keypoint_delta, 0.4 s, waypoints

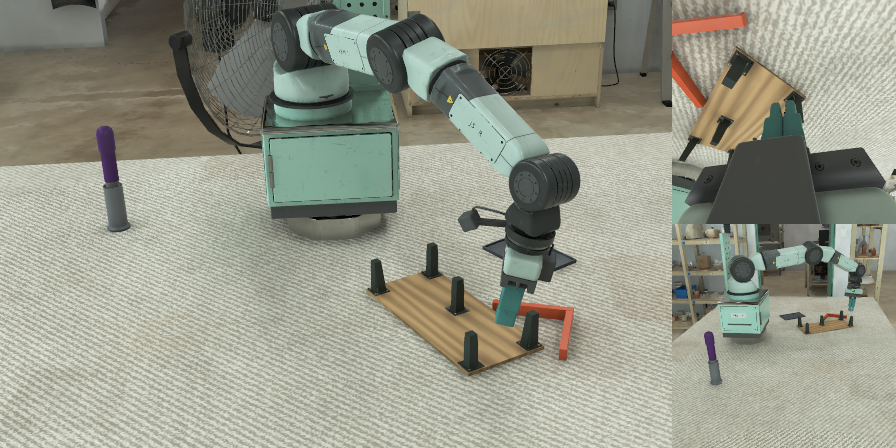R 219 746 1259, -19 98 9, -21 5 -98, 6. Camera 840, -2 42 91, 100 4 0

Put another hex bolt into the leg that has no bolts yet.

R481556493500502488499499497
